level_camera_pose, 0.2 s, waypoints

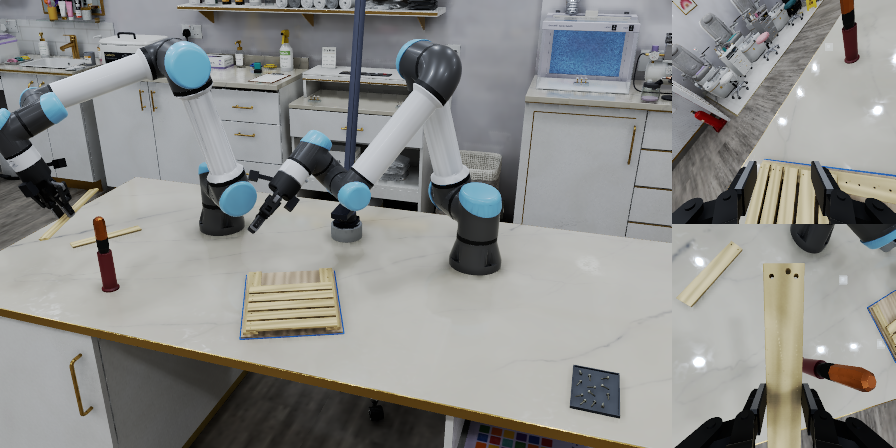R -752 682 1638, 37 92 13, 87 -29 -41, 36. L -218 694 1551, -57 62 -54, -25 49 83, 56. Camera 905, -1 41 91, 100 2 0
R312670660537592513587471459036 L446674638443562446475549583056

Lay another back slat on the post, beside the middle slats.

R318659658548585520584461461031 L442668646432545442465549580056
